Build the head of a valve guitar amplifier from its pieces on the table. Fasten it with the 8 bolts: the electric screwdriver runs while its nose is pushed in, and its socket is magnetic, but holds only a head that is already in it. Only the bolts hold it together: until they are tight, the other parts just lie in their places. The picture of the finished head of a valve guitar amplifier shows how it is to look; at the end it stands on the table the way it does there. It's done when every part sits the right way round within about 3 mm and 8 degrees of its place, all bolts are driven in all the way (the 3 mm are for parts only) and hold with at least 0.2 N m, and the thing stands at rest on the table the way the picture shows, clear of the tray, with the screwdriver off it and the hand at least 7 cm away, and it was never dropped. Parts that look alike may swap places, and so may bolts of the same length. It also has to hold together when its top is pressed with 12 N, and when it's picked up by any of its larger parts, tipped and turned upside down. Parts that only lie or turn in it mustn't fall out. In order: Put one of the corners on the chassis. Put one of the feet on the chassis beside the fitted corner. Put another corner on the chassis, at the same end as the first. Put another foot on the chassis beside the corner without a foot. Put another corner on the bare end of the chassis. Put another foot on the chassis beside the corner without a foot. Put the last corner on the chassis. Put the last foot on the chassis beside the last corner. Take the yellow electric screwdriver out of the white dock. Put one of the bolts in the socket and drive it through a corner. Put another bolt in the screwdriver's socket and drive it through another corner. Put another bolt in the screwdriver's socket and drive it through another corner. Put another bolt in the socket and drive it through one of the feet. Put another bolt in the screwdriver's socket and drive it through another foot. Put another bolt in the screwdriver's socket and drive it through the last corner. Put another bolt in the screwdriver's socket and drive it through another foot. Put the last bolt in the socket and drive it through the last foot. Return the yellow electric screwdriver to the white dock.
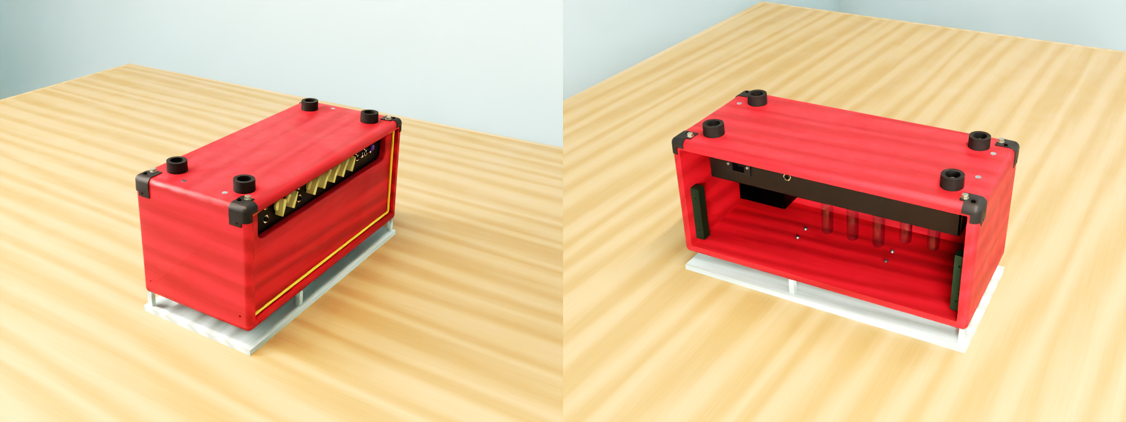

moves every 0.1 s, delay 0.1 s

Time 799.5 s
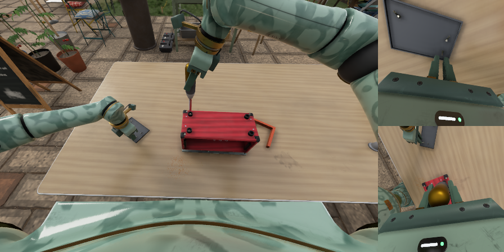C557 R502566337465594508520500598034e587527307 L432638327499600500581500442011e383557281 E500557

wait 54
L501501501500498500500
L503502502500497500500
L503503502500497500500
L502503502500497500500
L502503502501496500500
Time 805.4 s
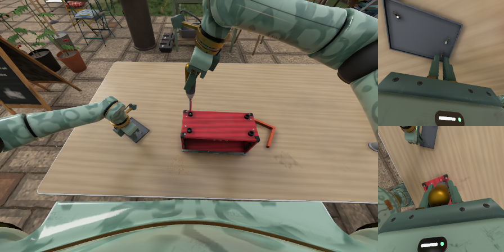C557 R502566337465594508520500598034e587527307 L433639328499600500583500444011e384558281 E500557

L503503501501496500500
L502503501
L501503500
L500503500
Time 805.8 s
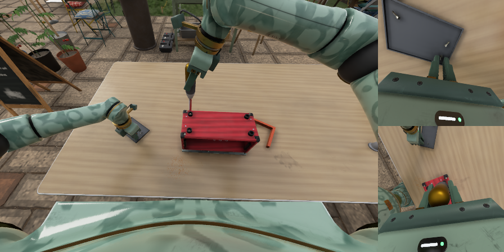C557 R502566338465594508520500598034e587527307 L434641329499600500586501448011e385560282 E500557

L499503500
L500502500
L501501500
L500501500
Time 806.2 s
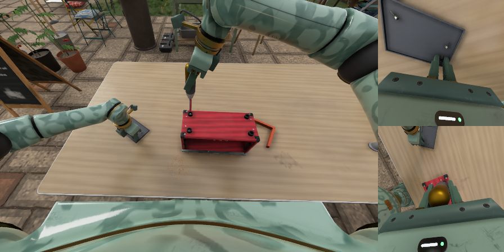C557 R502566337465594508520500598034e587527307 L434642329499600500586501448011e385560282 E500557

L500502500
L500502500
L500502500
hold
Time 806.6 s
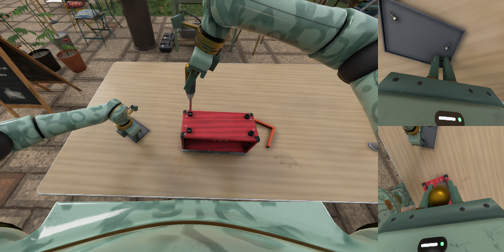C557 R502566337465594508520500598034e587527307 L434643329499600500586501448011e386561282 E500557

L500499500
hold
hold
hold
hold
